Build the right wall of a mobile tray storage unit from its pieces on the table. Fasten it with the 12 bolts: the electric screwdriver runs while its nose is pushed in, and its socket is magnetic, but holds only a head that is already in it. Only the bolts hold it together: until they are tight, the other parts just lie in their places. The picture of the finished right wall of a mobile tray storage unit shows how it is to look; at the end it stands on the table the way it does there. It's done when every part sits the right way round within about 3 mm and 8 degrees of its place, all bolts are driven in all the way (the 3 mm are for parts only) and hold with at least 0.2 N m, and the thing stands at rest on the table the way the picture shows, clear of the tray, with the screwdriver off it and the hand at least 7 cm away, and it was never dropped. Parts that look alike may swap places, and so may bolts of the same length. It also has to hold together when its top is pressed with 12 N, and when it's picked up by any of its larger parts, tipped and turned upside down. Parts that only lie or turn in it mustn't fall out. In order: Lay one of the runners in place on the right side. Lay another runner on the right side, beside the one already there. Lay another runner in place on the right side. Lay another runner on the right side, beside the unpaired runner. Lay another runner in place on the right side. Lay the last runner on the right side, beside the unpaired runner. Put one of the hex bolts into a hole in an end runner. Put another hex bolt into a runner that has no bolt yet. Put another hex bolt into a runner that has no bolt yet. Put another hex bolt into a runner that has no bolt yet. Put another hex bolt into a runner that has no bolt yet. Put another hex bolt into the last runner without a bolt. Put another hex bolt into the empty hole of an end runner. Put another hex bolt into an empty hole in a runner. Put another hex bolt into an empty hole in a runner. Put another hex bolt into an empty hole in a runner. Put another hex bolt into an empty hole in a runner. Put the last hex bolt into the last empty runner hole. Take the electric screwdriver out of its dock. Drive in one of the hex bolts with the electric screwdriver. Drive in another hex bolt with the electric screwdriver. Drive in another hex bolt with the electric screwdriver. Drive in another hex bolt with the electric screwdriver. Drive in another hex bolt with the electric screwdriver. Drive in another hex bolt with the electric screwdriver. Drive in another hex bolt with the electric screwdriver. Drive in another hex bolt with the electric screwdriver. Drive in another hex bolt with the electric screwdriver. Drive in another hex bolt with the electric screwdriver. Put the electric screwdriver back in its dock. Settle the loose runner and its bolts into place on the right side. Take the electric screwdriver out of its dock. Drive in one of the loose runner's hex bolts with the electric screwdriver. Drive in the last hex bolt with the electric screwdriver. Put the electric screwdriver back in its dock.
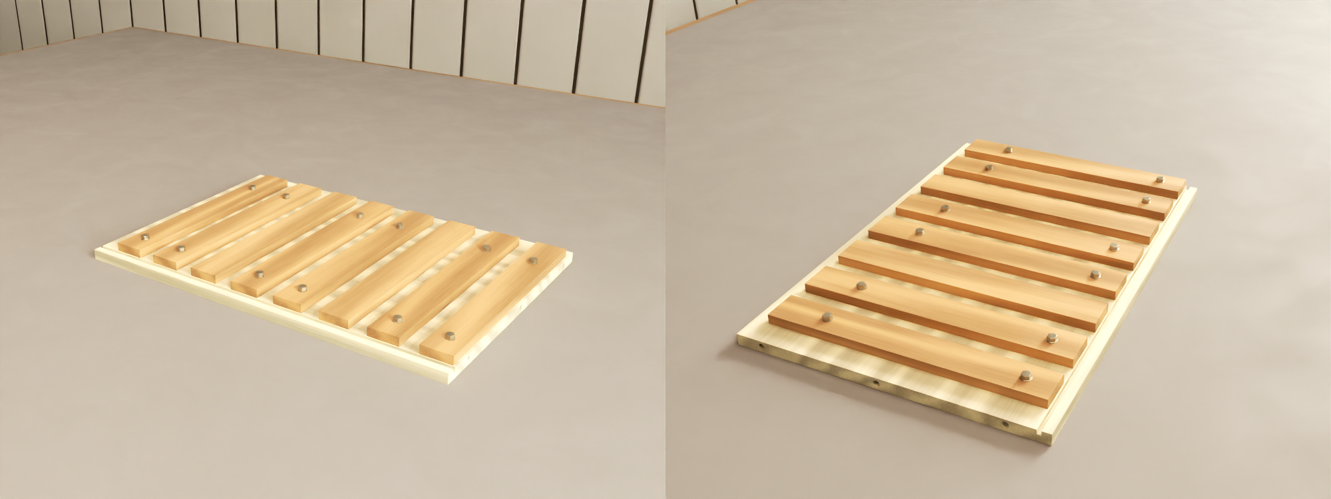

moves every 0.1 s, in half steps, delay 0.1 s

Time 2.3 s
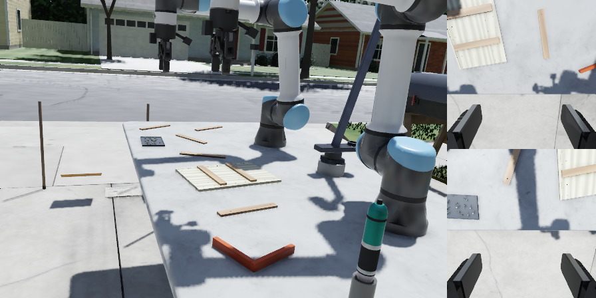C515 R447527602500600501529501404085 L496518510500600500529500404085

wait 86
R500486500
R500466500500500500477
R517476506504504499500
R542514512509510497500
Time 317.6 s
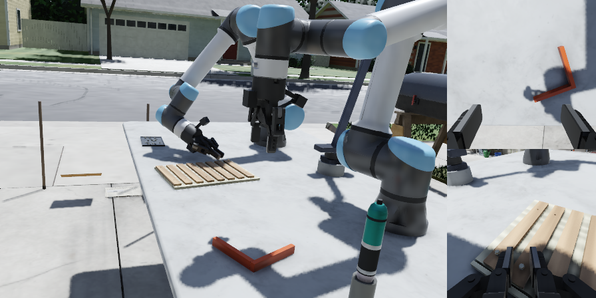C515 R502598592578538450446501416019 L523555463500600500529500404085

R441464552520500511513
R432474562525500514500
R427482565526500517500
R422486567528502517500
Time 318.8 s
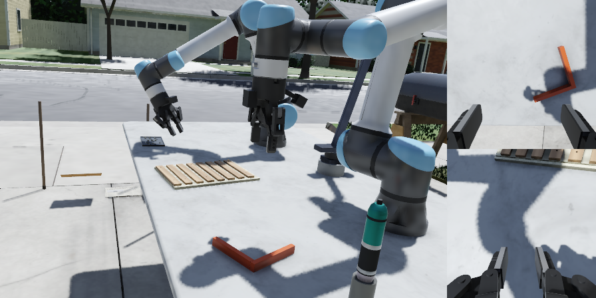C515 R456588632550583477430524433032 L523555463500600500529500404085

R419516568532518523500
R419520568532520525500
R425522564530522524500
R430522560528522524500
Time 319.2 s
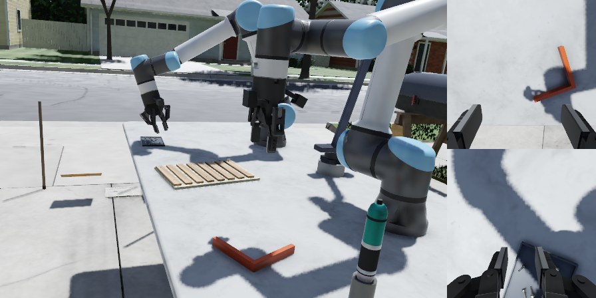C515 R439591647533594492417525449032 L523555463500600500529500404085

R442522551522518522500
R456526538518514516500
R473530525511510510500
R488532511
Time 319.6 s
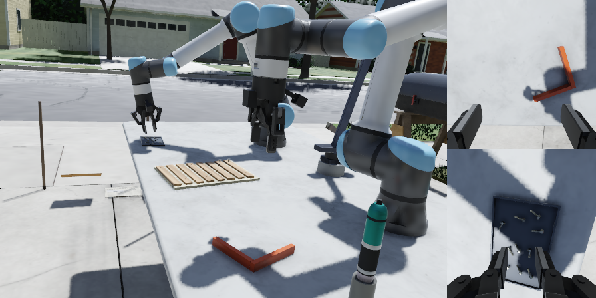C515 R426596658519598504408519465032 L523555463500600500529500404085

R499528502
R501520498
R500508500
R500504500
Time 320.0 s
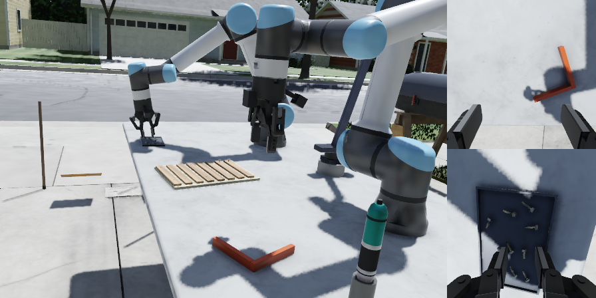C515 R425601659517598506407518468032 L523555463500600500529500404085

hold
hold
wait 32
R500500500500500500479
R501500498500502500500
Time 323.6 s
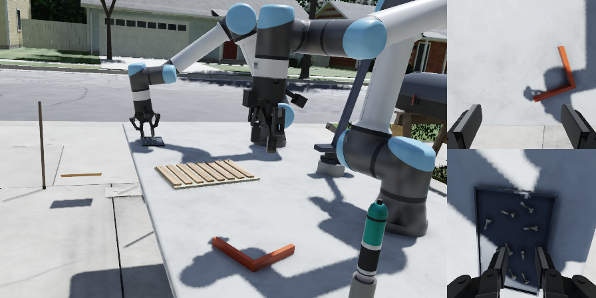C515 R425602659517598506407518468032 L523555463500600500529500404085

R501502498500504500500
R501504498
R500508500
R500510500
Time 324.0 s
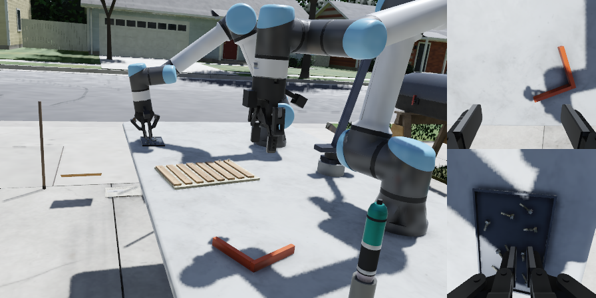C515 R425602659517598506407518469011 L523555463500600500529500404085

R500512500
R500508500
R502506501
R500504500
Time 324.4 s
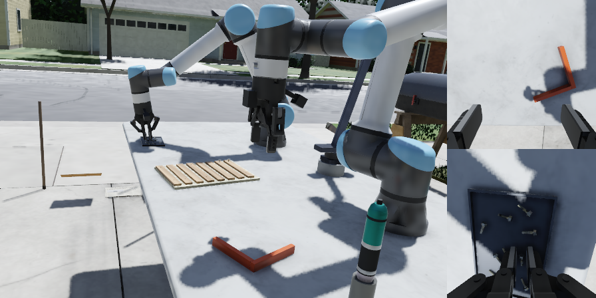C515 R425604659517598506407518469011 L523555463500600500529500404085

R500504500
R500502500
R500502500
R500502500
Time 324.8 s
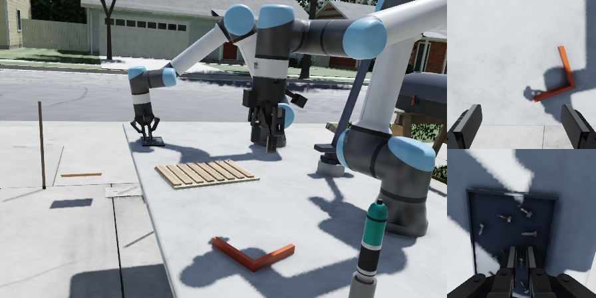C515 R425605659517598506407518469011 L523555463500600500529500404085

R500502500502500501489
hold
hold
hold
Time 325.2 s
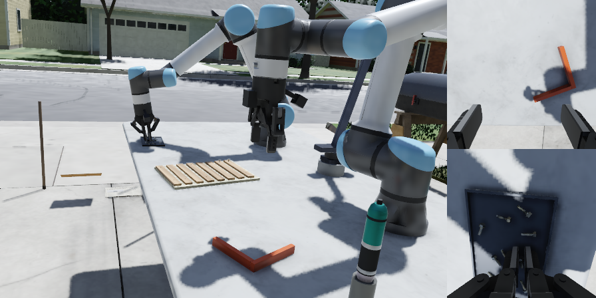C515 R425605659517598506407518469006 L523555463500600500529500404085

hold
hold
hold
hold
hold
hold
hold
hold
hold
hold
hold
hold
hold
hold
hold
hold
hold
hold
R500502500
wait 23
R500500500
R500484500
R503466497498500499500
R519454475490492493500
R542454448480482483500
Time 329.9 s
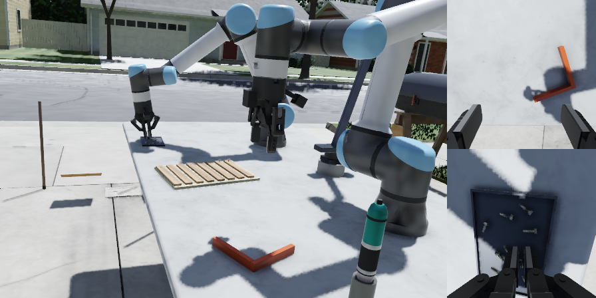C515 R425602659517598506406518469006 L523555463500600500529500404085

R557458428474476477500
R563470422469476473500
R566476418467476472500
R567480416467476473500
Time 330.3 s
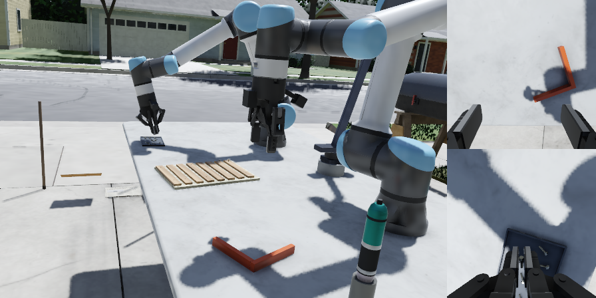C515 R436593645531595493416524451006 L523555463500600500529500404085

R567482416466478474500
R567486415464480474500
R565490416464484474500
R566492414464486474500
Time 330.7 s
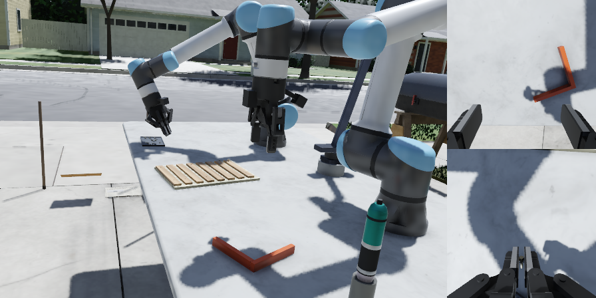C515 R451589627550584478430524432006 L523555463500600500529500404085

R567494416464488476500
R568498413465490478500
R567504415467492479500
R567506415467494479500
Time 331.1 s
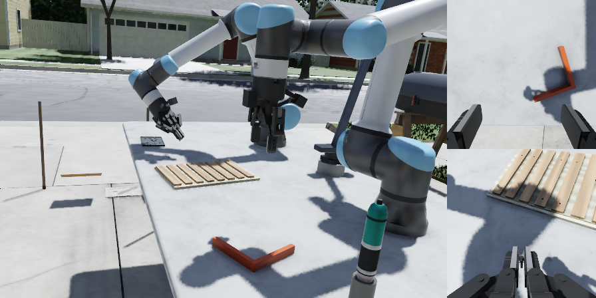C515 R465588608566566464441516421006 L523555463500600500529500404085

R564510420468496481500
R557512426470498482500
R549516438476500484500
R539520450481502488500
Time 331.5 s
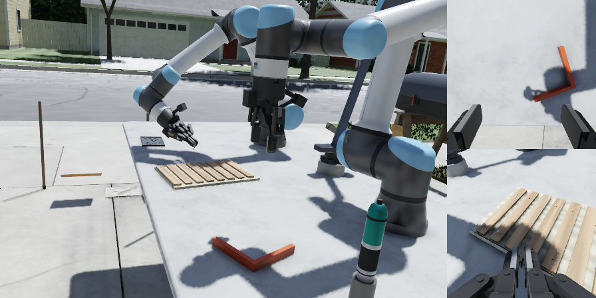C515 R479590591575547455446505416006 L523555463500600500529500404085

R525526468
R511530487494502498500
R501526496
R500520500
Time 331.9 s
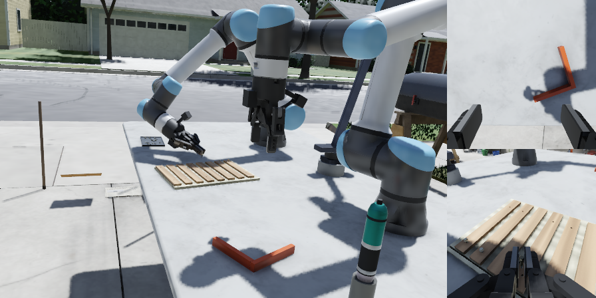C515 R485595584578539450446501416006 L523555463500600500529500404085

R500514500
R502510501
hold
R500504500
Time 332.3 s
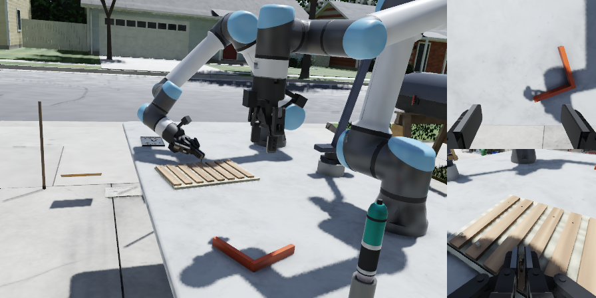C515 R485598584577538450445500416006 L523555463500600500529500404085

hold
hold
hold
hold
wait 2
